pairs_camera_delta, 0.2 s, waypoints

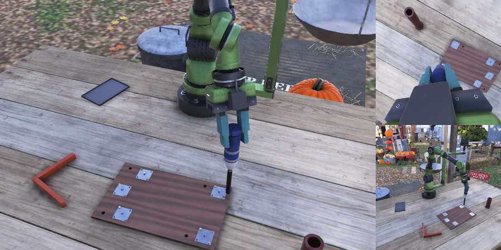R 101 30 790, 12 94 32, -95 20 -23, 34. Camera 1502, -1 -77 -64

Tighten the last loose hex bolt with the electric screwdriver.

position x=-12 y=+7 z=-2 rotation rx=+0.1 ry=+2.9 rz=+2.3 grip=-34
